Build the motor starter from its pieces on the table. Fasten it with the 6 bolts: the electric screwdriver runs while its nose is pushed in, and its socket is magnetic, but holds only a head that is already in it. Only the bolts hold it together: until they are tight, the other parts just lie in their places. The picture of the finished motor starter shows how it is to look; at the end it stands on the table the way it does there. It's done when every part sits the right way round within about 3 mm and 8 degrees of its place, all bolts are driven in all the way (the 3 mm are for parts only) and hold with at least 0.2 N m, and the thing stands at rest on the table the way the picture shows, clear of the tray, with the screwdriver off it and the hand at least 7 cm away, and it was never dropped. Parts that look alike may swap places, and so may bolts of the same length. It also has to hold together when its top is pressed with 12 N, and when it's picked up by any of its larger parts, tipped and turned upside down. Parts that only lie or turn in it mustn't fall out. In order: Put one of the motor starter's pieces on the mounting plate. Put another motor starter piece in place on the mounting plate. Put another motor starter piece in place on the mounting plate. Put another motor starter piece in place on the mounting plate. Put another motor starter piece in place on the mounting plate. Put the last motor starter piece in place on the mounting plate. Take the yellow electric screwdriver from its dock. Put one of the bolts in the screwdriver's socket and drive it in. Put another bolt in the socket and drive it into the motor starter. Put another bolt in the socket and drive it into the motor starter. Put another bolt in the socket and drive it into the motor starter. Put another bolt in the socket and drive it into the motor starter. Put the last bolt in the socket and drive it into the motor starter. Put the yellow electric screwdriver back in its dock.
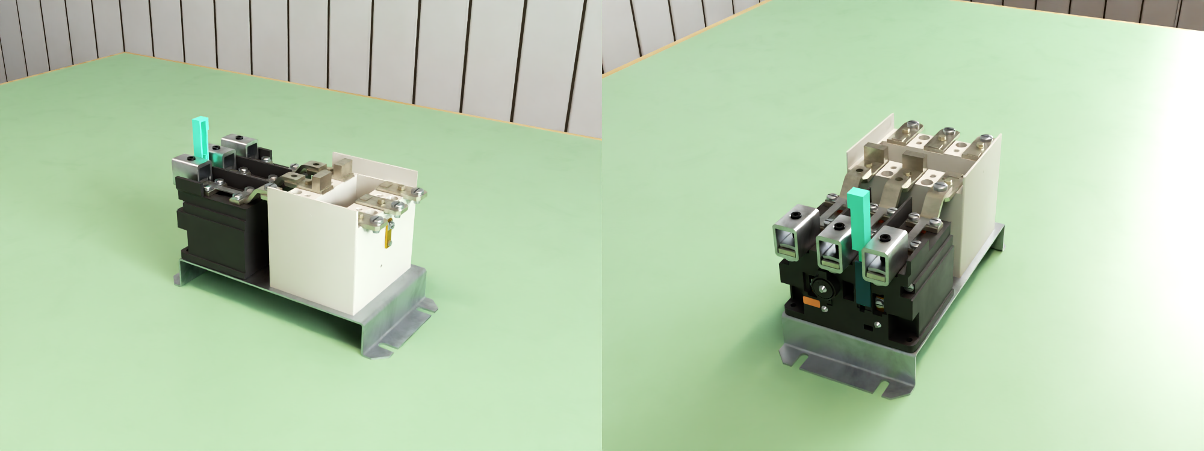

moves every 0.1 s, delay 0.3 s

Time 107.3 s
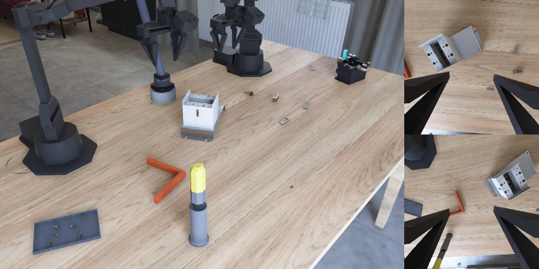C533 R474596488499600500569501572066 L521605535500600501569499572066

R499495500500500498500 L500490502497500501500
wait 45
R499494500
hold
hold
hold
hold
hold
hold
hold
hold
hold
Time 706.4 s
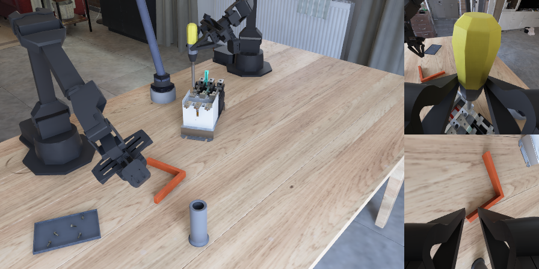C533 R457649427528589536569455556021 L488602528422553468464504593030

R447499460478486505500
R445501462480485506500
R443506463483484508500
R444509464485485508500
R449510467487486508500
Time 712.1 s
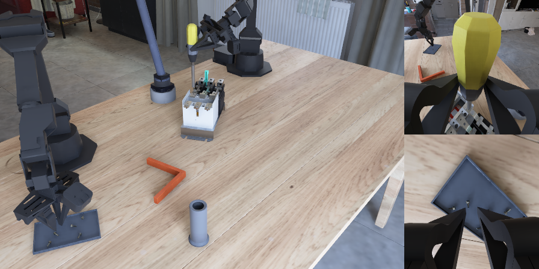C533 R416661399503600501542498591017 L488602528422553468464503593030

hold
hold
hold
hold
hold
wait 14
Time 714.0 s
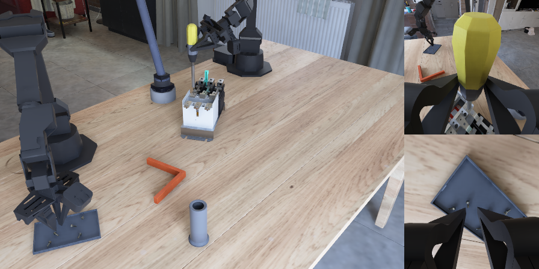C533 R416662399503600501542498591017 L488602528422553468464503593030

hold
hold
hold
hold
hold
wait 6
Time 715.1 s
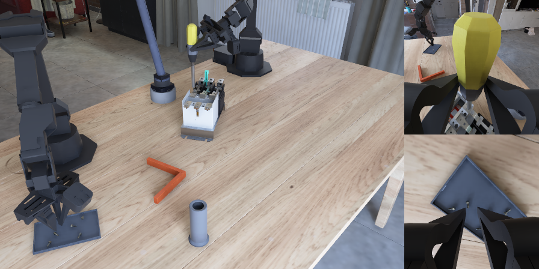C533 R416662399503600501542498591017 L488603528422553468464503593030

hold
hold
hold
hold
hold
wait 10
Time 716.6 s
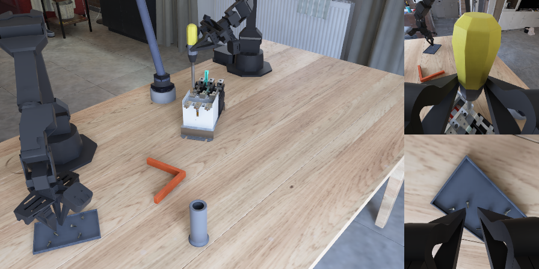C533 R416662399503600501542498591017 L488603528422553468464503593030

hold
hold
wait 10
R501498497499500500503 L499487501
R502498495 L500491500
R503498492498501499494 L501496500
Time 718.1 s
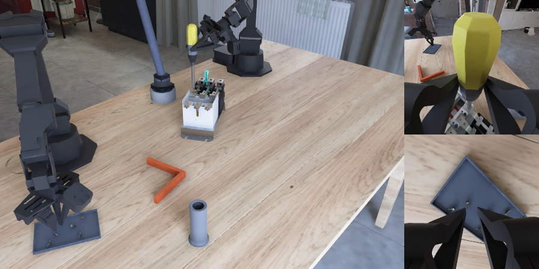C533 R416662399503600501542498591017 L488603528422553468464503593030

R503500490 L500498500
R503502489498502500493 L500498500
R502503489499503500500 L499497500
R501502490 L499496500
L499495500
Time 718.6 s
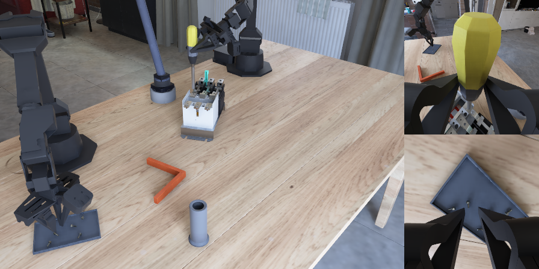C533 R416662398503600502542497591020 L488604528421553468465504593030

L499494500
hold
hold
hold
hold
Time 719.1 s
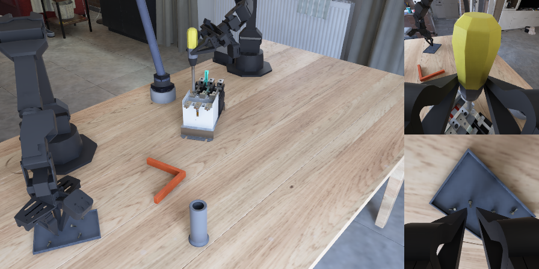C533 R417664397502600502544497590013 L488606528421553468464504593030

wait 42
R500498496
R497499498 L499491500
R495501500
R495505502 L498491500
R496508502 L498491501
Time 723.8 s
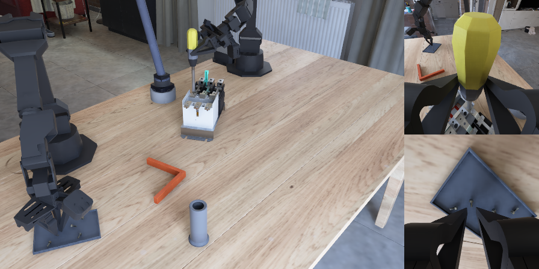C533 R417664396502600502544497590013 L488606528421553468464504593030

R498508501
R498507500
R499504500
hold
R499502500499500500487
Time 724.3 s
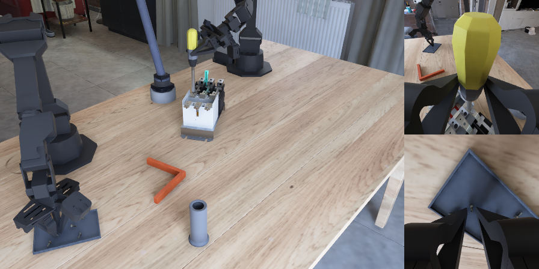C533 R416667397503600501544498590013 L488606528421553468464504593030

hold
hold
hold
hold
hold
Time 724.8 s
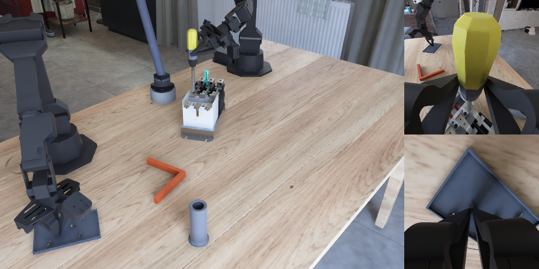C533 R416667397503600501544498590002 L488606528421553468464504593030

hold
hold
hold
hold
hold
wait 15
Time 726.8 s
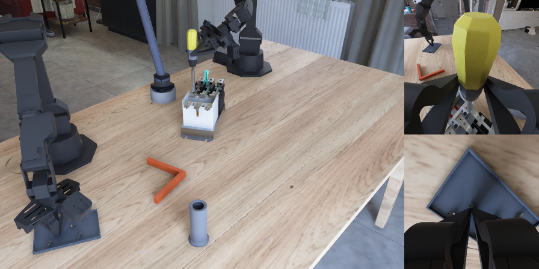C533 R416667397503600500544498590002 L488607528421553468464504593030

hold
hold
hold
hold
hold
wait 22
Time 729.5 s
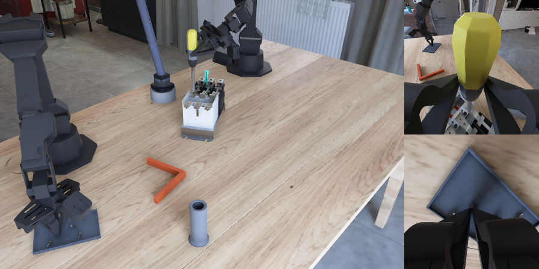C533 R416667397503600500544498590002 L488607528421553468464504593030

hold
R498501499
R499491496498501500500 L500490500
R501478493496501499500 L501492500
R507469495496501497500 L501493499
R514463499497502496500 L501494499
R527461505499505493500
R539465514503509491500
R549469524506512489500
R555473532509514489500
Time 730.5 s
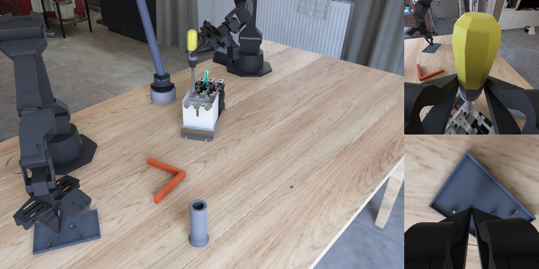C533 R416663398504600501545497589002 L488607528421553468465504593030

R552479532510513490500
R545484529510511492500
R537488524509509494500
R533491521510509495500
R538490524512510495500
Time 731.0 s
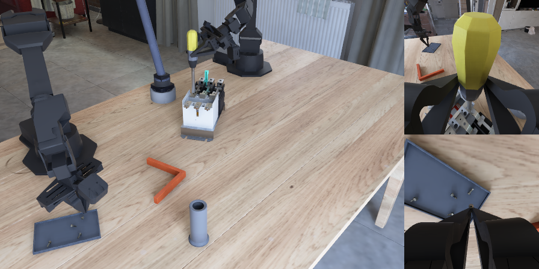C533 R434657410516598514559479578002 L488607528421553468465504593030

R547489530515512494500
R555488536517513494500
R559486539519514494500
R559485541520514495500
R559484542521514496500
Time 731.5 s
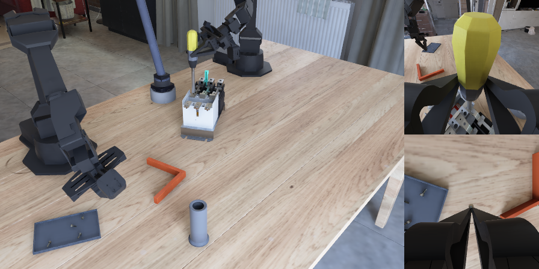C533 R446655419524594526567465566002 L488607528421553468465504593030

R559484544522513497500
R559483545522513498500
R559482545522512499500
R558481544522512500500
R552483539520510500500
